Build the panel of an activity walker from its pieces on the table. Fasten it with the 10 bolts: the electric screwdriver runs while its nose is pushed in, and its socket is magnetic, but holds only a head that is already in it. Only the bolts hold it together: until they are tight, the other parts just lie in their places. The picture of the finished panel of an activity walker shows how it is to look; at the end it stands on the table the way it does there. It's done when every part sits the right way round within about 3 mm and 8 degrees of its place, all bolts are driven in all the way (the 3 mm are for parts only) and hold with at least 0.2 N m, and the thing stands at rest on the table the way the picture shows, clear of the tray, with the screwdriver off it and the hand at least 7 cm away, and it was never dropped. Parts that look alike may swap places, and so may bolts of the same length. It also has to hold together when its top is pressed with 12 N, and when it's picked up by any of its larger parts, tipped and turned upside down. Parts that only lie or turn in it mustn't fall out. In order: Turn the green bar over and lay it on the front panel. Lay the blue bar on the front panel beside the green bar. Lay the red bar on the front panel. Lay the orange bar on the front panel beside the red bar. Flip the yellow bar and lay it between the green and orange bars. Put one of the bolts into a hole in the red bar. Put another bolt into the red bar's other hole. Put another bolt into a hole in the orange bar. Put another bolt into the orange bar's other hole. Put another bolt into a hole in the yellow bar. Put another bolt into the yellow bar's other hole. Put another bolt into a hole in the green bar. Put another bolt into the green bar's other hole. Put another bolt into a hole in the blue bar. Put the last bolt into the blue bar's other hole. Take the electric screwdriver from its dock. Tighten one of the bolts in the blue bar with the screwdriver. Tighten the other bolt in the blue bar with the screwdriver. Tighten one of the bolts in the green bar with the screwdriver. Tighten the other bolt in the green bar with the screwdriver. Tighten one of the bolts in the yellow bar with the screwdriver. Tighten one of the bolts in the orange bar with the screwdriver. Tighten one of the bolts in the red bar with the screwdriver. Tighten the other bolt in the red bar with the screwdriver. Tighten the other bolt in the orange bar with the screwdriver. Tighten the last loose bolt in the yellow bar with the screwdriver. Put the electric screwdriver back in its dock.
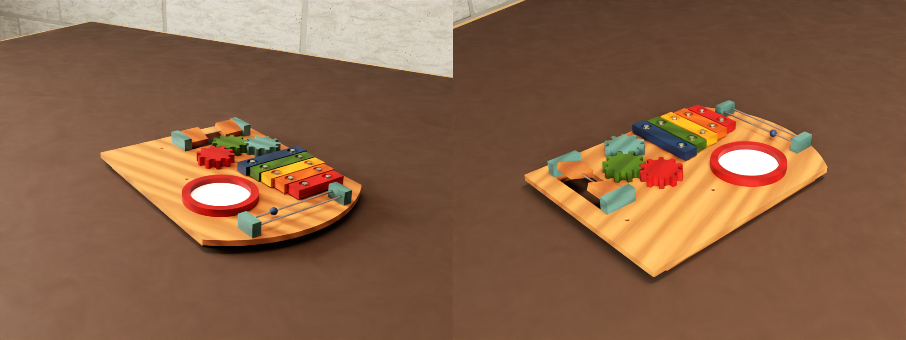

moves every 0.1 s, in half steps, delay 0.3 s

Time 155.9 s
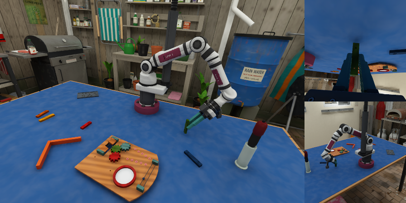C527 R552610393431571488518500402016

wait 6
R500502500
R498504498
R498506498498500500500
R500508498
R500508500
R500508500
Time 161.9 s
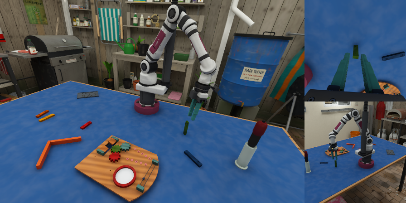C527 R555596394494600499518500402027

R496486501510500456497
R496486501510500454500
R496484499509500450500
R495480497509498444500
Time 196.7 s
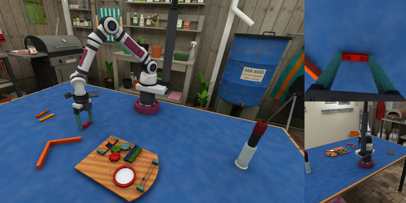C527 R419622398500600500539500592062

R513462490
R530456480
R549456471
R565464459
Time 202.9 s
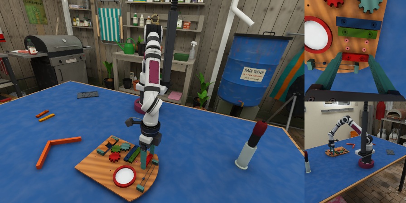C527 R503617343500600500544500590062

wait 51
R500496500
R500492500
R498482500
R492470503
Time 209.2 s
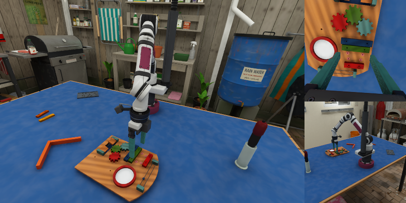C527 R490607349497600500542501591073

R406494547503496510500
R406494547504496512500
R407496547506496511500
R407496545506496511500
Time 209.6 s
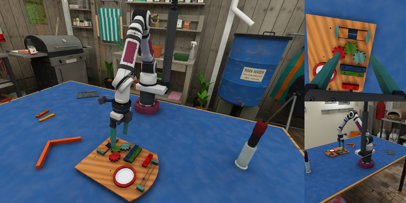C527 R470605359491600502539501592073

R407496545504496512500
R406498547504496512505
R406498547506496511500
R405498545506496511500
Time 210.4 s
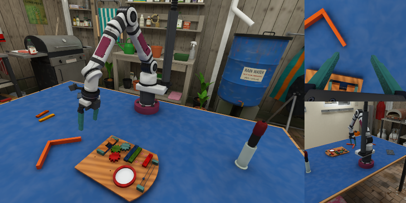C527 R430603379478597506533502594078

R405504545506496511500
R405506543504494512500
R403506545504494512500
R403506543504496512500
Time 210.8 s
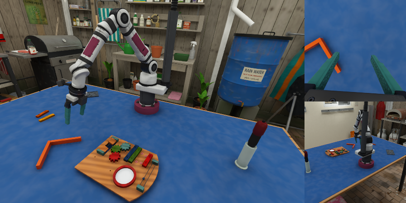C527 R410603389471596507530502595078

R405508545504496512500
R406510547504496512500
R403510545504496512500
R405510545504496512500
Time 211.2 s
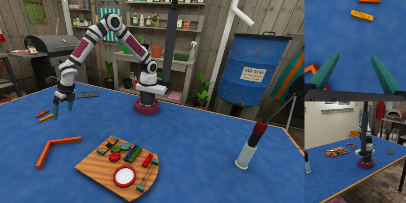C527 R389605398465593508527502596078

R407510545504496512500
R409512543504496512500
R420516537504496512500
R436522531503496510500
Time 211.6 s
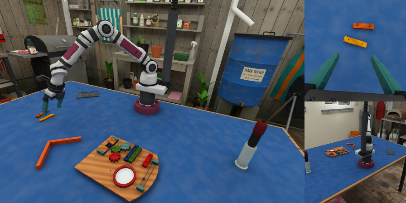C527 R369607408458591509524501597078

R454524520
R473524512
R489520506501500504500
R496514501
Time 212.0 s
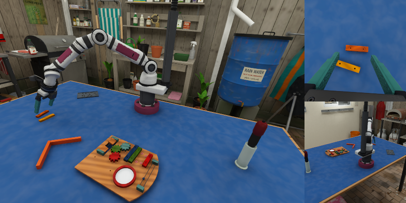C527 R352611416453588510521500598078

hold
R500502500
hold
hold
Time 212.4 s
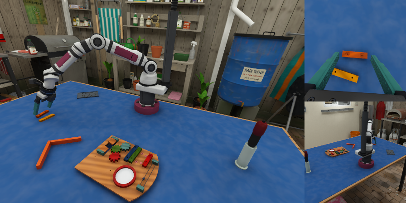C527 R349615418451587510521500598078

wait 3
R500502500
R498504500
R496508501
R496514501
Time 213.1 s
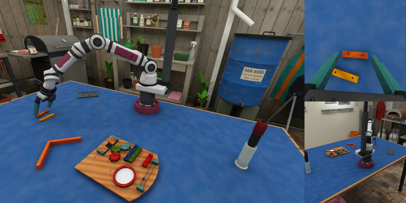C527 R349615418451587510521500598078

R494518501
R494516501
R496514501
R498508500
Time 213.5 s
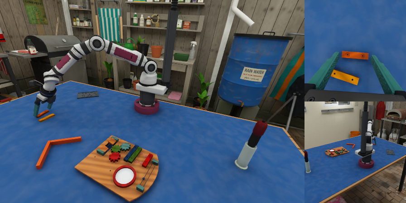C527 R348618418451587510521500598078

R498504500
hold
hold
R500500500500500500479
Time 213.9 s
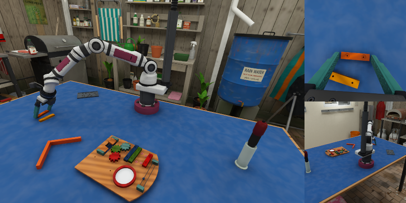C527 R347620418451587510521500598078

hold
hold
hold
hold
hold
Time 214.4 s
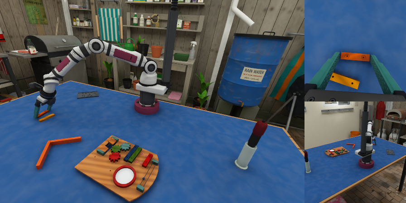C527 R347620418451587510521500598070

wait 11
R500498500
R502492500
R506478499498502500500
R509466495496506499500
R526460486489516495500
R545458478483526494500
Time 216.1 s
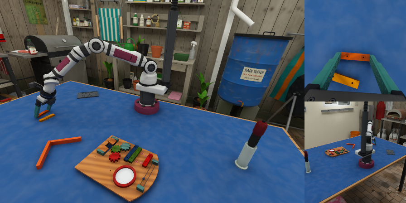C527 R347620418451587510521500598069

R564466469474538489500
R581476461468550486500
R593486457468558484500
R597490455467560482500
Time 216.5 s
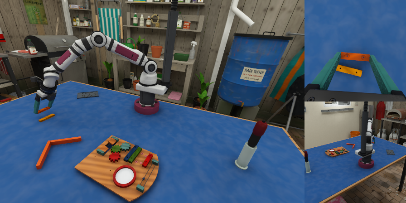C527 R353611415453588509532508595069

R596490453469560480500
R596492453471560480500
R598492452473562479500
R600494452475562479500
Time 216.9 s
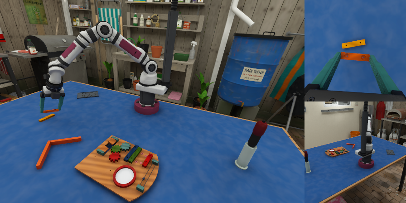C527 R372607406464593503568523570069

R600494450477562477500
R600494448478562475500
R602494450480562474500
R602494452484562474500
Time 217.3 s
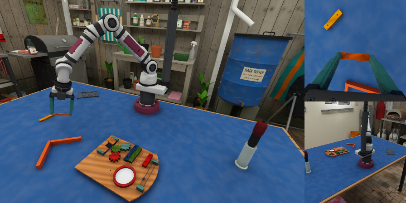C527 R393605396477597497594523527069

R602496450486562472500
R604498447488562471500
R604498449492562471500
R602500452494560471500
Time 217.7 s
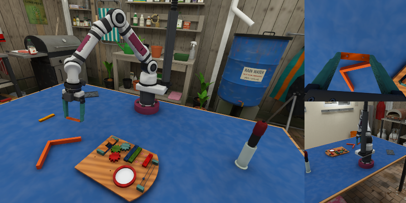C527 R415603385491599491597507479069

R601500454496560470500
R601500454500560468500
R603500454502558467500
R604504451504558469500
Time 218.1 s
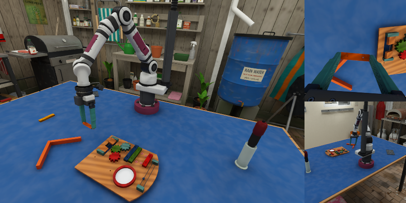C527 R437603375505599486577488437069

R602504452508558469500
R600502452510556466500
R600504452512556466500
R600506452514556468500
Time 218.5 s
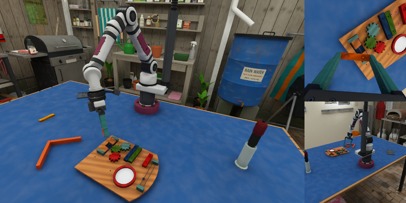C527 R459603365518597483538477411069

R597508455514552468500
R593510455516550470500
R577514461515542474500
R561520472511532480500
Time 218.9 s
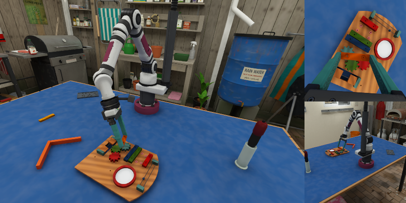C527 R480604354533593481493483402069

R538524481506522487500
R519526491503512492500
R506520497
R500514498
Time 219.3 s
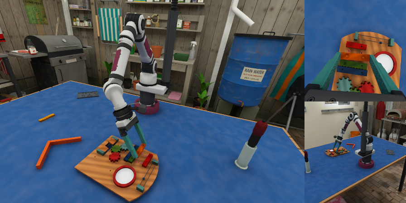C527 R497608346543588480461498408069

hold
hold
R500500500
hold
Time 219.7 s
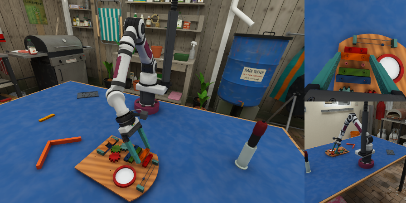C527 R499612345545587479456501410069

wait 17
R500504500
R500506500
R500508498498500500500
R500510498
R500512500
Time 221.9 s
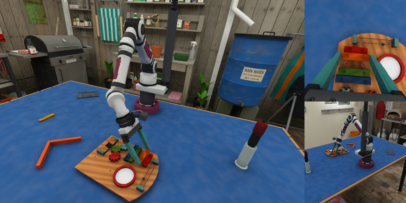C527 R499613345545587479456501410069

R500510500
R500508500
hold
hold
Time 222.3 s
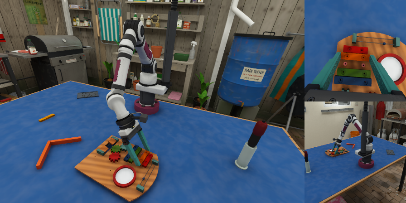C527 R499615345545587478456500410069

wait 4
R500500500500500500514
R500500500500500500507
hold
hold
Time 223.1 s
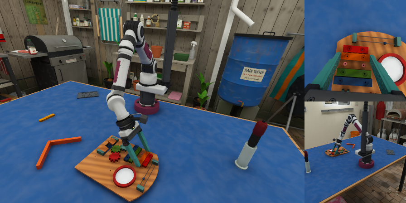C527 R499616345545587478456500410069

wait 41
R498496500
R496486503
R491474505498496502500
R479466509497490506500
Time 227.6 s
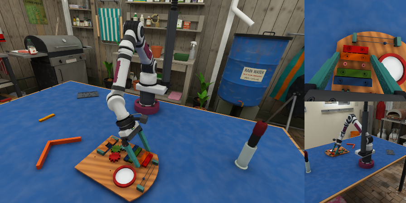C527 R499616345545587478456500410076

R462464517496480513500
R443468526493468519500
R424478535490456528500
R411488540490446532500
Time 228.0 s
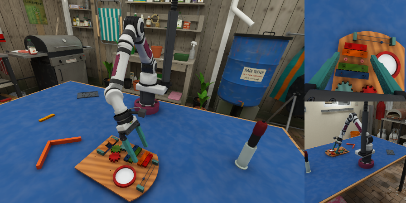C527 R496610346543588479461496408076

R407492543492442533500
R407494543494442533500
R405496545498440533500
R403496545503440534500
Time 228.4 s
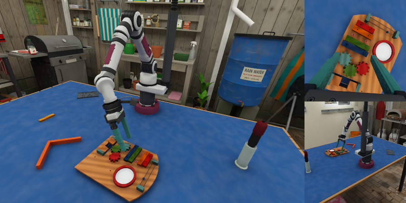C527 R479605354531594484497484401076

R403498543505438534500
R403498543506438531500
R403498545510438529500
R403498545514438528500
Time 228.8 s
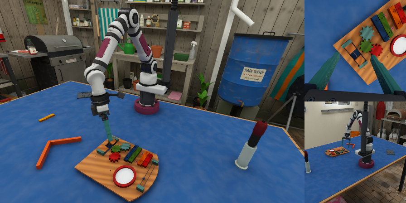C527 R458604364514599492543487411076

R403500543518440528500
R403502543522440525500
R403502545523440523500
R405502545525440521500
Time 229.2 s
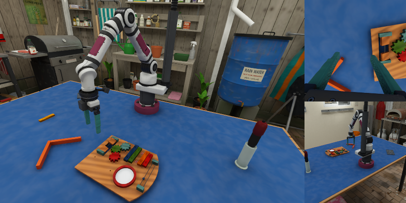C527 R438604373495600501580504440076

R405502543529440520500
R405504543531440518503
R405504541532440516500
R407504543536442515500
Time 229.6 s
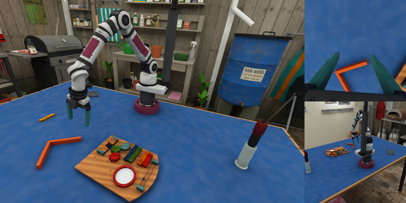C527 R417604383478597511595524482076

R407506543538444513500
R405508543538444511500
R405510543540446511500
R407510543542446510500
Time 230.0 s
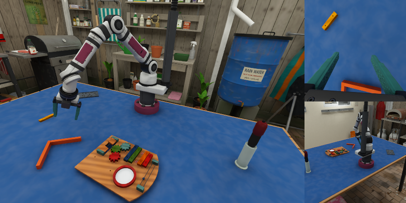C527 R397605393461590521590531531079

R409512541544448508500
R414516536541452506500
R429520530535460505500
R448522521527472504500
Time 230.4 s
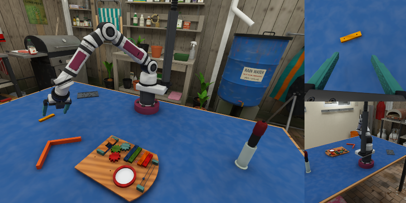C527 R376607402447580528567520572079

R467526513517482504500
R483524506508490503500
R492516503
R498510500
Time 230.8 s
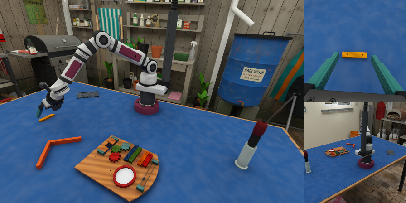C527 R363612408438572531546502589079

hold
hold
hold
hold
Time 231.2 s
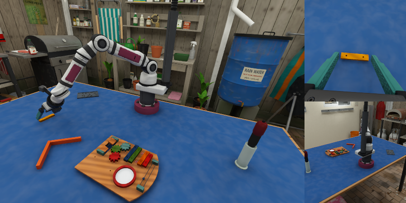C527 R361615409436571530543500590079

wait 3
R500502500
R498506500
R498510502
R496510503
R496510503
R496510503
